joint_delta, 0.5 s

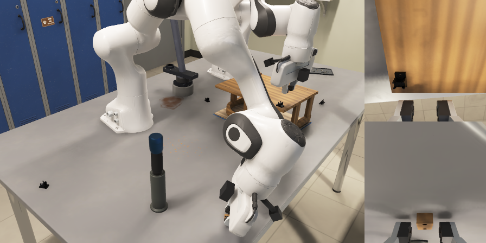R joints -4 46 -11 99 -11 55 -36, 626 -548 18, -36 -22 -91, 51 -86 0, 28. L joints 51 27 -11 102 9 54 30, 538 -72 189, -6 0 -100, 11 99 0, 23. Camera 939 -1093 620, -58 67 -47, 76 65 0

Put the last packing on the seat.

R500500500500500500500472 L399475494529547615386505
